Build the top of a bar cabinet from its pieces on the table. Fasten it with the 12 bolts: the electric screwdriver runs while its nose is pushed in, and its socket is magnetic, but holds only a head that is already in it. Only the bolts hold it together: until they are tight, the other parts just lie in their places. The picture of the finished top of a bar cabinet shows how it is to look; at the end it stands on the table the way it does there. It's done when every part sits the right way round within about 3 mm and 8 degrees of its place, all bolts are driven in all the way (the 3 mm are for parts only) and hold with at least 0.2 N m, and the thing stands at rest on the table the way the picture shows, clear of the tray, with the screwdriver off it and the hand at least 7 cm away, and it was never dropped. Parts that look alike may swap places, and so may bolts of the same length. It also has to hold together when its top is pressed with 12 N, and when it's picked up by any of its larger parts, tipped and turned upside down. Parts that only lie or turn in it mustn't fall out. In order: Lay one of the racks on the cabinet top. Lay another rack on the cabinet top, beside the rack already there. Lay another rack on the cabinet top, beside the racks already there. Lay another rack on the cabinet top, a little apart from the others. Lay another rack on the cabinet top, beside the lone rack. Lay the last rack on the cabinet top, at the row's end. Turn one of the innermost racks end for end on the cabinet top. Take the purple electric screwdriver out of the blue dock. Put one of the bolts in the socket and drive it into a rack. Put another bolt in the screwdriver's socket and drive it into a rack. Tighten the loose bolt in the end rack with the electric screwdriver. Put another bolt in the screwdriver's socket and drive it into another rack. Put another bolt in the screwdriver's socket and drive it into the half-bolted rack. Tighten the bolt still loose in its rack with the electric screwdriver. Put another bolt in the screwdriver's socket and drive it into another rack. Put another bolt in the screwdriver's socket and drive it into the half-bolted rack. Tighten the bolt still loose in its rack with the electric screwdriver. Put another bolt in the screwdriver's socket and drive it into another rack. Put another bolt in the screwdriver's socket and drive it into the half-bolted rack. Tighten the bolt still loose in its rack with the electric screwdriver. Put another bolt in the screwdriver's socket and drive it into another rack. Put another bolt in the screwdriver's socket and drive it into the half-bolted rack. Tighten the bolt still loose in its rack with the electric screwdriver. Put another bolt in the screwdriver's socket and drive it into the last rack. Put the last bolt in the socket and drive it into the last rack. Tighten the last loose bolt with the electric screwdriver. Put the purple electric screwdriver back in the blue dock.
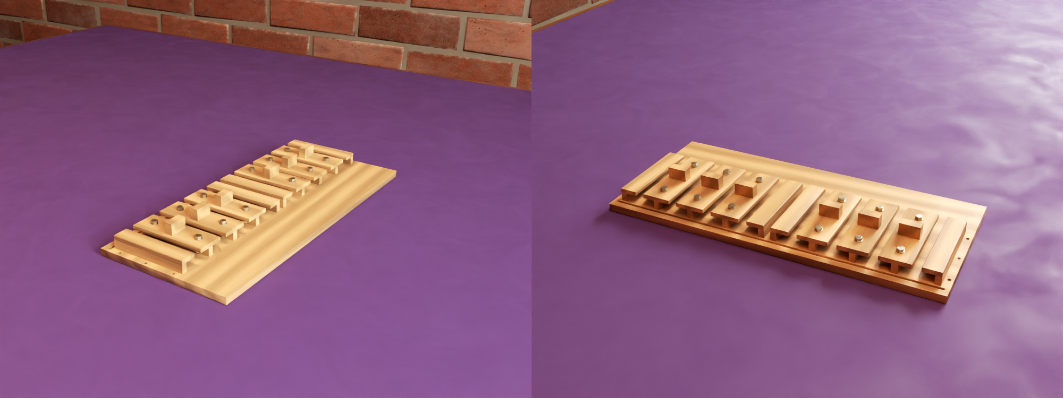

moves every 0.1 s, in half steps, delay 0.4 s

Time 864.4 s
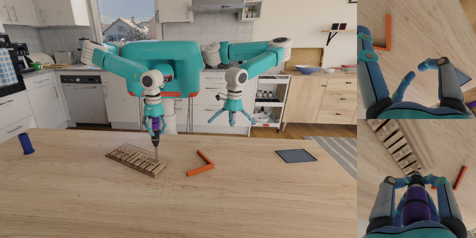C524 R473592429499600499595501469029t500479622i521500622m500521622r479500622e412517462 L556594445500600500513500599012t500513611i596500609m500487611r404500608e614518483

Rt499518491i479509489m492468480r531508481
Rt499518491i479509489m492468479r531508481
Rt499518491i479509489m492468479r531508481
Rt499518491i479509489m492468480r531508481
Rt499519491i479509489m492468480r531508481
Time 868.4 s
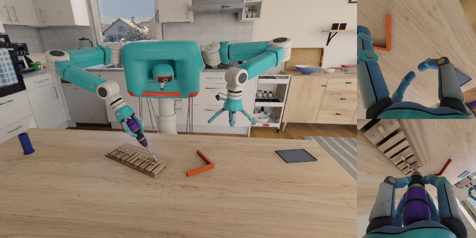C524 R453597436551584482582446480029t500479623i521500622m500521622r479500622e365527475 L556594445500600500513500599012t500513611i596500609m500487611r404500608e614518483

R497466491503502509500t499520490i478509488m492468479r532508480e513468491
R511460478506502521500t499520489i478509488m492468479r532508480
R533460460513502535500t499520489i478509488m492468479r531508480
R547462447516504544500t499520490i478509488m492468479r531508481
R554466443517506549500t499520490i478509488m492468479r531508481
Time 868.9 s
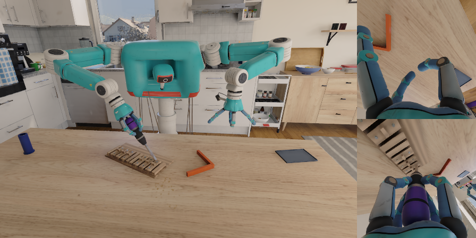C524 R452594436550585483582447480029t500479623i521500622m500521622r479500622e363525475 L556594445500600500513500599012t500513611i596500609m500487611r404500608e614518483

R556474445515504548500t499520489i478509488m492468479r531508480
R545488459512504537500t499520489i478509488m492468479r532508480
R531500472509502526500t499520489i478508488m492468479r532508480
R512508487504502514500t499520490i478508488m492468480r532508480
R505508497t499520490i478508488m492468480r531508481
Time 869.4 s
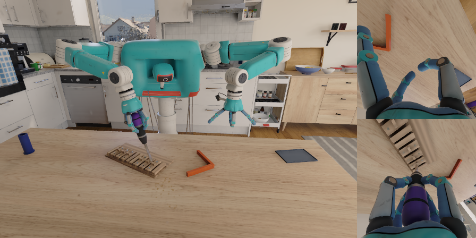C524 R459586425520598493594479472029t500479623i521500622m500521622r479500622e388515464 L556594444500600500513500599012t500513611i596500609m500487611r404500608e614518483

Rt499520490i478508488m492468480r531508481
Rt499520489i478508488m492468479r531508480
Rt499520489i478508488m492468479r532507480
Rt499520489i478508488m492468479r532507480
R499494502t499520489i478508488m492468479r532507480
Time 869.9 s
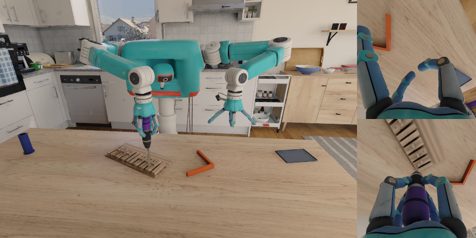C524 R466587418499600500595501470029t500479623i521500622m500521622r479500622e411517462 L556594444500600500513500599012t500513611i596500609m500487611r404500608e614518483

Rt499520490i477508488m492468480r531508481
Rt499520490i477508488m492468480r531508481
Rt499520489i477508488m492468479r531507480
Rt499520489i477508488m492468479r532507480
Rt499520489i477508488m492468479r532507480
Rt499520489i477508488m492468479r531507480
Rt499520489i477508487m492468479r531507480
Rt499520489i477508488m492468480r531507481
Rt499520489i477508487m492468479r531507480
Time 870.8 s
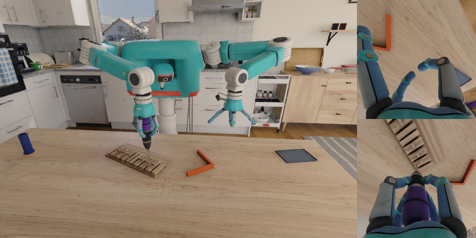C524 R466588418499600500595501470029t500479623i521500622m500521622r479500622e411517462 L556594444500600500513500599012t500513611i596500609m500487611r404500608e614518483

Rt499520489i477508487m492468479r531507480
Rt499520489i477508487m492468479r531507480
R500496500t499520489i477508488m492468480r531507481
R502498501t499520489i477508488m492468480r531507481
R501500502t499520489i477508488m492468480r531507481
R499502504t499520489i477508488m492468479r531507480
R499502504t499520489i477508488m492468479r532507480
R499502502t499520489i477508488m492468480r532507480
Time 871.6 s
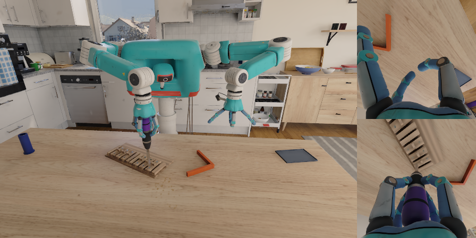C524 R466588418499600500595501470029t500479623i521500622m500521622r479500622e411517462 L556594445500600500513500599012t500513611i596500609m500487611r404500608e614518483

R501502502t499520489i477508488m492468480r531507481
R501502502t499520489i477508488m492468480r531507481
R499504502t499520489i477508488m492468480r531507481
R499506502t499520489i477508488m492468480r531507481
R499506502t499520489i477508488m492468480r531507481
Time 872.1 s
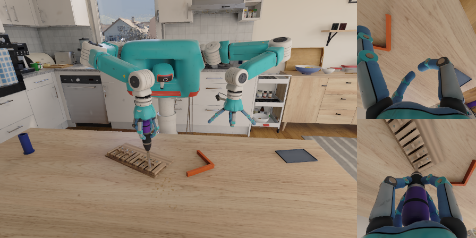C524 R466590418499600500595501470029t500479623i521500622m500521622r479500622e411518462 L556594444500600500513500599012t500513611i596500609m500487611r404500608e614518483

R499506502t499520489i477508487m492469480r531507480
R499506502t499520489i477508488m492469481r531507481
Rt499520489i477508488m492469481r531507481
R497506503t499520489i477508488m492469480r531507481
Rt499520489i477508488m492468480r531507481
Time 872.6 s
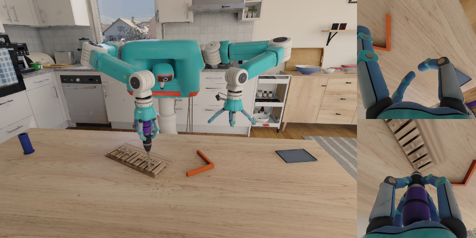C524 R466591418499600499595501470029t500479623i521500622m500521622r479500622e411519462 L556594445500600500513500599012t500513611i596500609m500487611r404500608e614518483

Rt499520489i477508488m492469480r531507481
R499502502t499520489i477508488m492469481r531507481
Rt499520489i477508488m492469481r531507481
Rt499520489i477508488m492469481r531507481
R499504502t499520489i477508488m492469480r531507481
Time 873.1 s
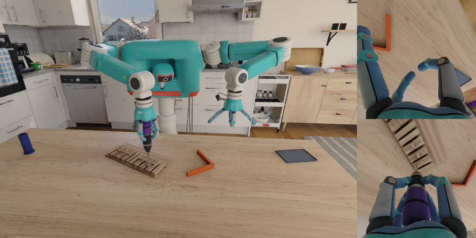C524 R466591418499600499595501470029t500479623i521500622m500521622r479500622e411519462 L556594445500600500513500599012t500513611i596500609m500487611r404500608e614518483

Rt499520489i477508488m492468480r531507481
R499504502t499520489i477508487m492469480r531507481
R499504502t499520489i477508488m492469481r531507481
Rt499520489i477508488m492469481r531507481
Rt499520489i477508488m492469481r531507481
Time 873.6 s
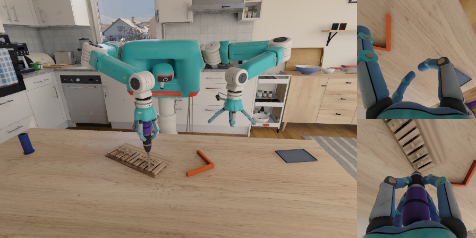C524 R466591418499600499595501470029t500479623i521500622m500521622r479500622e411520462 L556594445500600500513500599012t500513611i596500609m500487611r404500608e614518483

Rt499520489i477508488m492469480r531507481
R498504501t499520489i477508488m492469480r531507481
Rt499520489i477508487m492469480r531507481
R499506502t499520489i477508488m492469481r531507481
Rt499520489i477508488m493468479r532507480
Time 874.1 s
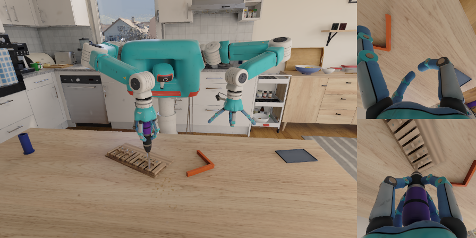C524 R466592418499600499595501470029t500479622i521500622m500521622r479500622e412520462 L556594445500600500513500599012t500513611i596500609m500487611r404500608e614518483

Rt499520489i477508488m492468480r531507481
Rt499520489i477508488m492469481r530507482
Rt499520489i477508488m492470482r530507482
Rt499520489i477508488m492469482r530507482
Rt499520489i477508488m492469481r531507481
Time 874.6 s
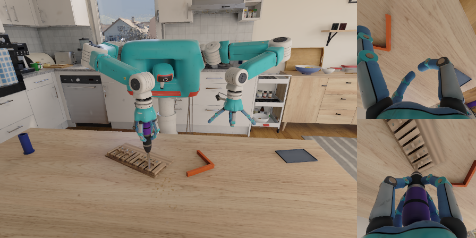C524 R466592418499600499595501470029t500479623i521500622m500521622r479500622e412520462 L556594445500600500513500599012t500513611i596500609m500487611r404500608e614518483

Rt499520489i477508488m492469481r531507481
Rt499520489i477508488m492468480r531507481
Rt499520489i477508488m492468480r530507482
Rt499520489i477508488m492469481r530507482
Rt499520489i477508488m492469481r530507482
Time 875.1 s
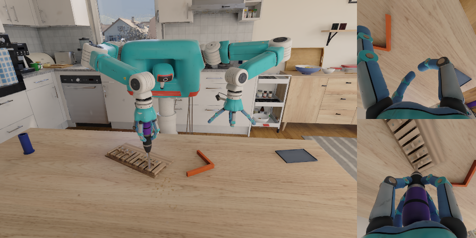C524 R466592418499600499595501470029t500479622i521500622m500521622r479500622e412520462 L556594445500600500513500599012t500513611i596500609m500487611r404500608e614518483

Rt499520489i477508488m492469481r531507481
Rt499520489i477508488m492468480r531507481
Rt499520489i477508488m492468480r531507481
Rt499521489i477508488m492469481r530507482
Rt499521489i477508488m492469481r530507482
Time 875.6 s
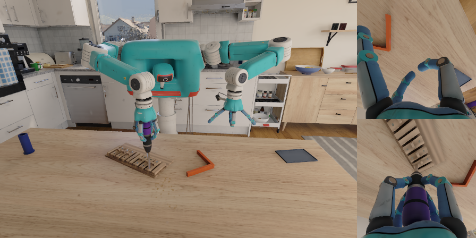C524 R466592418499600499595501470029t500479622i521500622m500521622r479500622e412520462 L556594445500600500513500599012t500513611i596500609m500487611r404500608e614518483

Rt499521489i477508488m492469481r530507482
Rt499520489i477508488m492469481r531507481
Rt499520489i477508488m492469481r531507481
Rt499521489i477508488m492468481r531507482
Rt499521489i477508488m492468481r530507482
Rt499521489i477508488m492469481r530507482
Rt499521488i477508487m492469480r531507481
Rt499521489i477508488m492468480r531507481
Rt499521489i477508488m492468480r531507481
Rt499521489i477508488m492469481r530507482
Rt499521489i477507488m492469481r530507482
Rt499521488i477507487m492469480r531507481
R498502501502498501500t499521489i477507488m492468480r531507481
R498498501500496500500t499521489i477507488m492468480r531507481
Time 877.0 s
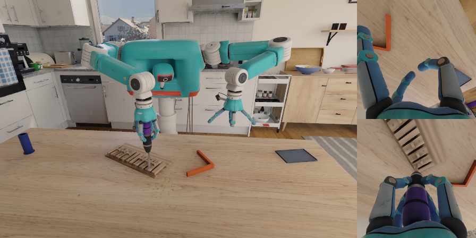C524 R466592418499600499595501470029t500479622i521500622m500521622r479500622e412520462 L556594445500600500513500599012t500513611i596500609m500487611r404500608e614518483

R499496502500494500500t499521489i477507488m492469481r530507482
R493496504499494496500t499521489i477507488m492469481r531507482e485492500
R486496506497494491500t499521489i477507488m492469481r531507481 Le500504500
R472498509493496481500t499521488i477507487m493468480r531507480e433492501
R463500514491498474500t499521489i477507488m493468480r532507480
R456500514490500470500t499521488i477507487m493468479r532507479 L500494500
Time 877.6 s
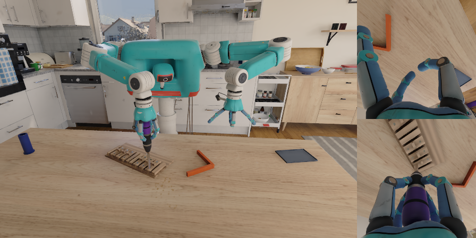C524 R466591418499600499596500473029t500479623i521500622m500521622r479500622e411520462 L556594445500600500513500599012t500513611i596500609m500487611r404500608e614518483

R458506517492500471500t499521489i477507488m493468480r532507480
R458508515492500471500t499521488i477507487m493468480r531507480
R458512515490500470500t499521488i477507487m493469480r531507480
R460514515490500470500t499521488i477507487m493468480r531507480
R462516516490500470500t499521489i477507488m493468480r531507480e427530537
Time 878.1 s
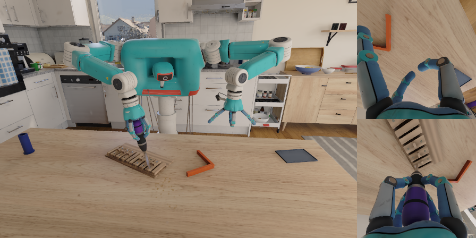C524 R458592420520598492595479476029t500479623i521500622m500521622r479500622e393518463 L556594445500600500513500599012t500513611i596500609m500487611r404500608e614518483

R469514512493500475500t499521489i477507488m493468480r531507480
R479510508495500482500t499521488i477507487m493468480r531507480
R491504503497500489500t499521489i477507488m493469481r531507481
Rt499521488i477507487m493469480r531507480
Rt499521489i477507488m493468480r531507481
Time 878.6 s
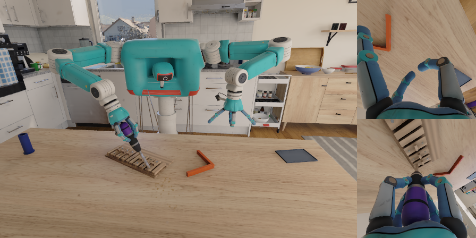C524 R448596424545588484585452479029t500479623i521500622m500521622r479500622e370525472 L556594445500600500513500599012t500513611i596500609m500487611r404500608e614518483

Rt499521489i477507488m493468480r531507481
Rt499521489i477507488m493468480r531507481
Rt499521488i477507487m493468480r531507480
Rt499521488i477507487m493468480r531507480
Rt499521488i477507487m493468480r531507480
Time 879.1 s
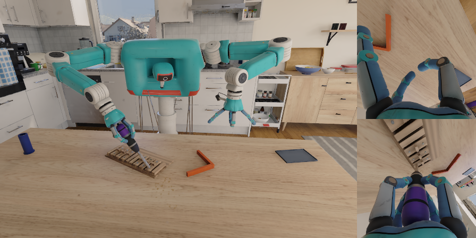C524 R446597424551584482582446480029t500479623i521500622m500521622r479500622e364528475 L556594445500600500513500599012t500513611i596500609m500487611r404500608e614518483

Rt499521488i477507487m493468480r531507480
Rt499521488i477507487m493469480r531507480
Rt499521488i477507487m493469480r531507480
Rt499521488i477507487m493468480r531507480
Rt499521488i477507487m493468480r531507480
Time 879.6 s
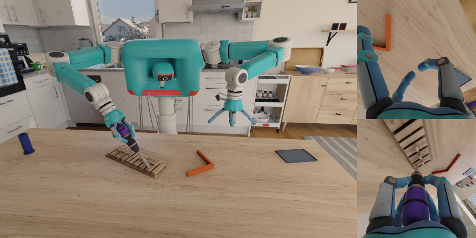C524 R446597424551584482582446480029t500479623i521500622m500521622r479500622e364528475 L556594445500600500513500599012t500513611i596500609m500487611r404500608e614518483

Rt499521488i477507487m493468480r531507480
Rt499521489i477507488m493469481r531507481
Rt499521489i477507488m493469481r531507481
Rt499521488i477507487m493468480r531507480
Rt499521489i477507488m493468480r531507481
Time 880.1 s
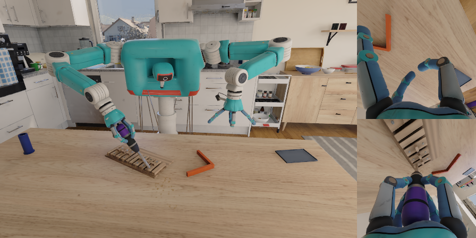C524 R446597424551584482582446480029t500479622i521500622m500521622r479500622e364528475 L556594445500600500513500599012t500513611i596500609m500487611r404500608e614518483

Rt499521488i477507487m493468480r531507480
Rt499521488i477507487m493469480r531507480
Rt499521488i477507487m493469480r531506480
Rt499521488i477507487m493468480r531506480
Rt499521488i477507487m493468480r531506480
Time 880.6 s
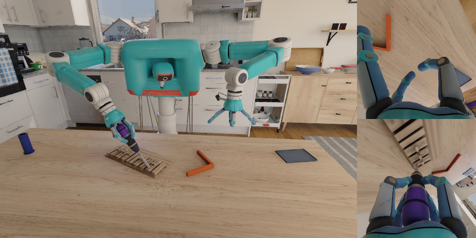C524 R446597424551584482582446480029t500479623i521500622m500521622r479500622e364528475 L556594445500600500513500599012t500513611i596500609m500487611r404500608e614518483

Rt499521488i477507487m493468480r531506480
Rt499521488i477507487m493469480r531506480
Rt499521488i477507487m493469480r531506480
Rt499521488i477507487m493469480r531506480
Rt499521488i477507487m493468480r531506480
Rt499521488i477507487m493468480r531506480
Rt499521488i477507487m493469480r531506480
Rt499521488i477507487m493469480r531506480
Rt499521488i477507487m493469480r531506480
Rt499521488i477507487m493468480r531506480
Rt499521488i477507487m493468480r531506480
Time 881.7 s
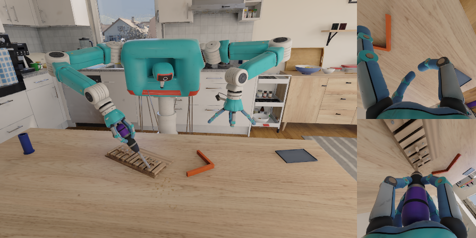C524 R446597424551584482582446480029t500479622i521500622m500521622r479500622e364528475 L556594445500600500513500599012t500513611i596500609m500487611r404500608e614518483

Rt499521488i477507487m493469480r531506480
R502496501t499521488i477507487m493469480r531506480
R501492502t499521488i477507487m493469480r531506480
R497486503t499521488i477507487m493468480r531506480
R491478503t499521488i477507487m493468479r531506480
R479470506t499521489i477507488m493468480r532506480
R465466513501500502500t499521488i477507487m493468480r531506480
R447464516502500507500t499521488i477507487m493468480r531506480
R432466520503500509500t499521488i477507488m493468480r532506480
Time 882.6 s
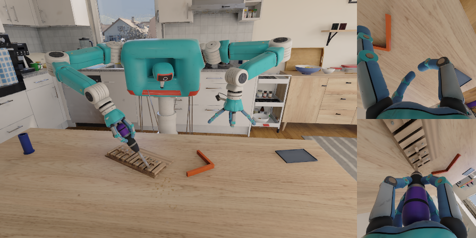C524 R446596425551584483582446480029t500479622i521500622m500521622r479500622e364528476 L556594444500600500513500599012t500513611i596500609m500487611r404500608e614518483

R420466522503502509500t499521488i477507487m493468479r532506479
R415468525503502509500t499521488i477507487m493468479r532506479e455464545
R414468525503500511500t499521488i477507487m493468479r531506480 Le500500500
R416468523505500512500t499521488i477507487m493468479r531506480
R417472526505500512500t499521489i477507488m493468480r532506480e468474545
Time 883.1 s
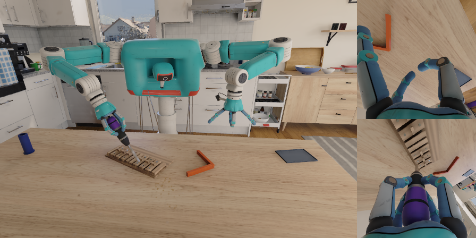C524 R434589428547587484584450479029t500479622i521500622m500521622r479500622e356522481 L556594444500600500513500599012t500513611i596500609m500487611r404500608e614518483

R419464522503500511500t499521488i477507487m493468479r532506479
R417468526505502512500t499521488i477507487m493468479r532506479
R416466523505502512500t499521488i477507487m493468479r532506479
R417472521505500510500t499521488i477507487m493468479r532506479
R415472521503500509500t499521488i477507487m493468479r532506479e481476544
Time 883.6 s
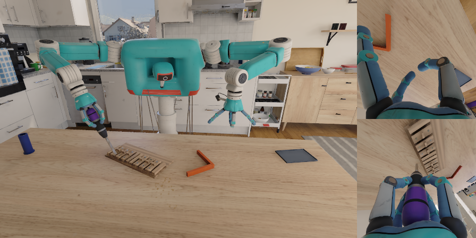C524 R411582434538591487588460476029t500479623i521500622m500521622r479500622e345514494 L556594444500600500513500599012t500513611i596500609m500487611r404500608e614519483

R416470523503500511500t499521488i477507487m493468479r532506479
R415468525505502512500t499521488i477507487m493468479r532506479
R418472524505502512500t499521488i477507487m493468479r532506479
R419474522505500512500t499521488i477507487m493468479r532506479
R419474522505500512500t499521488i477507487m493468479r532506479
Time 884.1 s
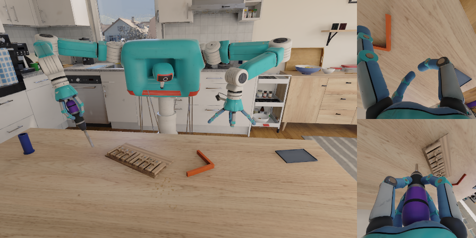C524 R388576440529595490592470474029t500479622i521500622m500521622r479500622e338508507 L556594444500600500513500599012t500513611i596500609m500487611r404500608e614519483

R418474524503502511500t499521488i477507487m493468479r532506479
R416472523503502511500t499521488i476507487m493468479r532506479
R415472525505500512500t499521488i476507487m493468479r532506479
R418472524505500512500t499521488i476507487m493468479r532506479
R418474524503502511500t499521488i476507487m493468479r532506479
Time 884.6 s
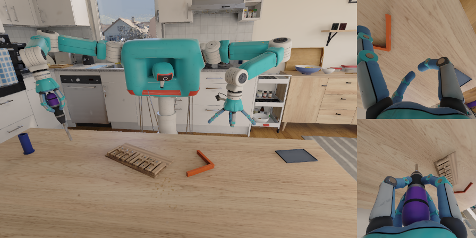C524 R366570446518598494594481472029t500479622i521500622m500521622r479500622e335504517 L556594445500600500513500599012t500513611i596500609m500487611r404500608e614519483

R416474523502502513500t499521488i476507487m493468480r532506479
R418474524503502511500t499521488i476507487m493468480r532506479e499488516
R418476524503500511500t499521488i476507487m493468479r532506479
R414480525503500509500t499521488i476507487m493468479r532506479
R412490524504500507500t499521488i476507487m493468480r532506479
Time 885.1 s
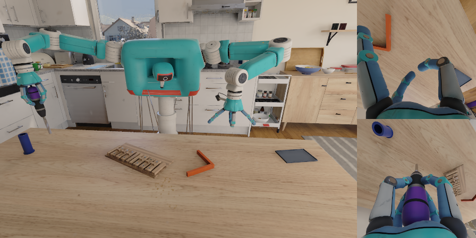C524 R343564452508600497595492471029t500479622i521500622m500521622r479500622e333502525 L556594445500600500513500599012t500513611i596500609m500487611r404500608e614518483

R410498523t499521488i476506487m493468480r532506479
R419502522t499521488i476506487m493468480r532506479
R441500518t499521488i476506487m493468479r532506479
R467496511t499521488i476506487m493468480r532506480
R488494505t499521488i476506487m493468480r532506479
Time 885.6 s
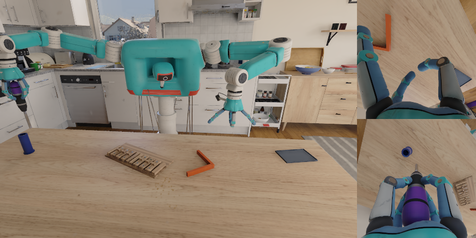C524 R319560458499600500595501470029t500479622i521500622m500521622r480500622e333501529 L556594445500600500513500599012t500513611i596500609m500487611r404500608e614518483

Rt499521488i476506487m493468480r532506480
R502494501499502502500t499521488i476506487m493468480r531506480
R501494502t499521488i476506487m493468480r531506480
Rt499521488i476506487m493468480r531506480
Rt499521488i476506487m493468480r532506479
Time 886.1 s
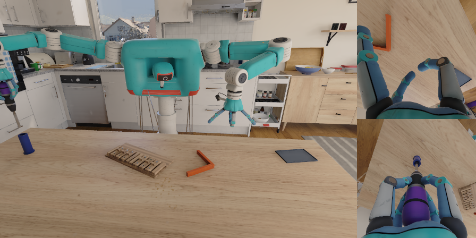C524 R306561461499600501595501470029t500479622i521500622m500521622r480500622e332503529 L556594445500600500513500599012t500513611i596500609m500487611r404500608e614518483

Rt499521488i476506487m493468480r532506479
Rt499521488i476506487m493468480r531506480
Rt499521488i476506487m493468480r531506480
Rt499521488i476506487m493468480r531506480
Rt499521488i476506487m493468480r532506479
Rt499522488i476506487m493468480r532506479
Rt499522488i476506487m493468480r531506480
R500496500t499521488i476506487m493468480r531506480
R501502502t499521488i476506487m493468480r531506480
R501508502498500499500t499522488i476506487m493468480r532506479
R499514504t499522488i476506487m493468480r532506479
R499522504499500498500t499522488i476506487m493468480r531506480
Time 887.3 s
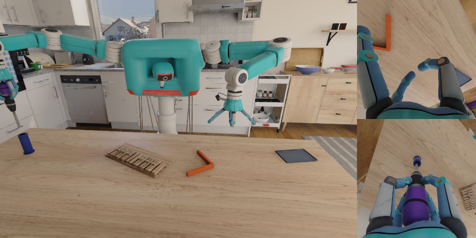C524 R306561461498600501595502470029t500479623i521500622m500521622r480500622e332502529 L556594445500600500513500599012t500513611i596500609m500487611r404500608e614518483

R501530502t499522488i476506487m493468480r531506480
R499538502t499522488i476506487m493468480r531506480
R499544502t499522488i476506487m493468480r532506479
R501550504t499522488i476506487m494468480r532506479
R501552502t499522488i476506487m494468480r531506480e500510492
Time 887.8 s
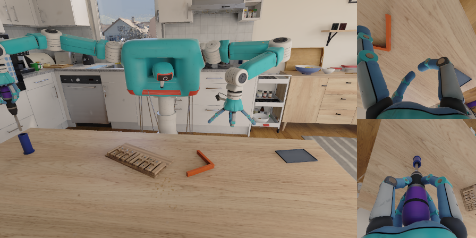C524 R306567462499600500595501469029t500479623i521500622m500521622r480500622e332504529 L556594445500600500513500599012t500513611i596500609m500487611r404500608e614518483

R501550502t499522488i476506487m494468480r531506480
R500548500t499522488i476506487m494468480r531506480
R499536504t499522488i476506487m494468480r532506480
R501522502t499522488i476506487m494468480r532506479
R502506501t499522488i476506487m494468480r532506480
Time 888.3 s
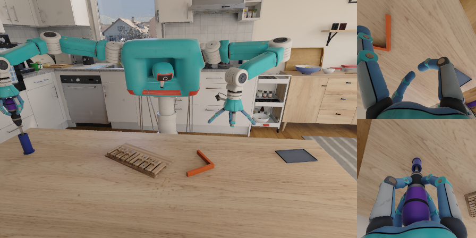C524 R306581462499600500595501470029t500479623i521500622m500521622r480500622e332507527 L556594445500600500513500599012t500513611i596500609m500487611r404500608e614518483

Rt499522488i476506487m494468480r531506480
R499494502t499522488i476506487m494468480r531506480
Rt499522488i476506487m494468480r531506480
Rt499522488i476506487m494468480r532506480
Rt499522488i476506486m494468480r532506479
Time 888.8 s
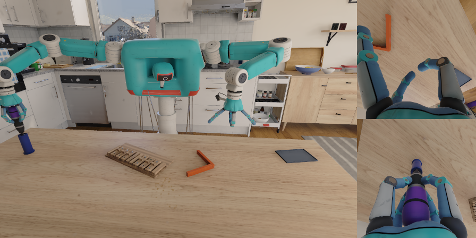C524 R305589462499600500595501469029t500479623i521500622m500521622r480500622e332510525 L556594445500600500513500599012t500513611i596500609m500487611r404500608e614518483

Rt499522488i476506487m494468480r532506480
Rt499522488i475506487m494468480r531506480
Rt499522488i475506487m494468480r531506480
Rt499522488i475506487m494468480r531506480
Rt499522488i475506486m494468480r532506479
R502494501t499522488i475506486m494468480r532506480
R502496501t499522488i475506486m494468480r531506480
R502498501t499522488i475506486m494468480r531506480
R502502501t499522488i475506486m494468480r531506480
R502502501t499522488i475506486m494468480r531506480
R499502502t499522488i475506486m494468480r531506480
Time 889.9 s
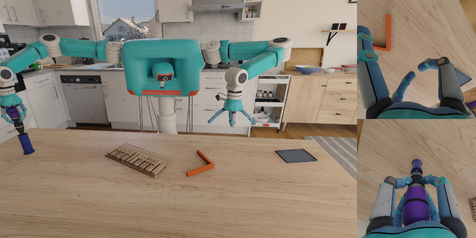C524 R305590462499600500595501469029t500479623i521500622m500521622r480500622e331510525 L556594445500600500513500599012t500513611i596500609m500487611r404500608e614519483

R499502502t499522488i475506486m494468480r531506480
R501502502t499522488i475506486m494468480r531506480
R502502501t499522488i475506486m494468480r531506480
R502502501t499522488i475506486m494468480r531506480
R502500501t499522488i475506486m494468480r531505480
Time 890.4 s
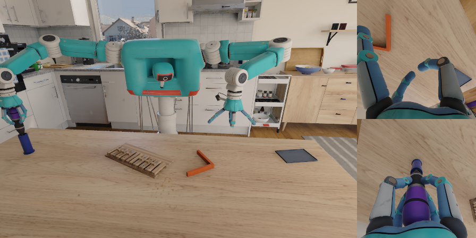C524 R306591462499600500595501470029t500479623i521500622m500521622r480500622e331511525 L556594445500600500513500599012t500513611i596500609m500487611r404500608e614519483

R499500502t499522488i475506486m494468480r531505480
R499502502t499522488i475506486m494468480r531505480
R501502502t499522488i475506486m494468480r531505480
R501500502t499522488i475506485m494468480r531505480
R499494502t499522488i475506485m494468480r531505480
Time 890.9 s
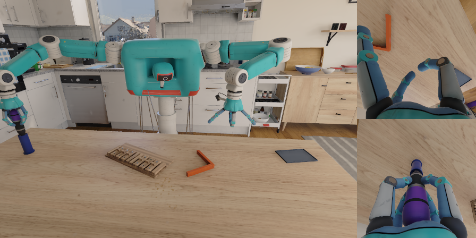C524 R306593462499600500595501470029t500479623i521500622m500521622r480500622e331512524 L556594445500600500513500599012t500513611i596500609m500487611r404500608e614519483

Rt499522487i475506485m494468480r531506480
Rt499522488i475506486m494468481r531506481
Rt499522488i475506486m494469481r531506481
Rt499522488i475506485m494468480r531505480
Rt499522488i475506486m494468480r531505480
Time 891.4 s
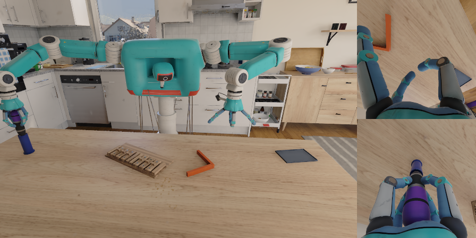C524 R306594462499600500595501470029t500479623i521500622m500521622r480500622e331513524 L556594445500600500513500599012t500513611i596500609m500487611r404500608e614519483

Rt499522488i475506486m494468480r531505480
R501498502t499512495i486503494m498482492r517502492
Rt500501500i499500500m500499500r501500500
Rt500498500i501500500m500501500r499500500
R499498502t500497500i503500500m500502500r498500500
Rt500497500i503500500m500503500r497500500
Rt500492500i508500500m500508500r492500500
Rt500487500i514500500m500515500r485500500
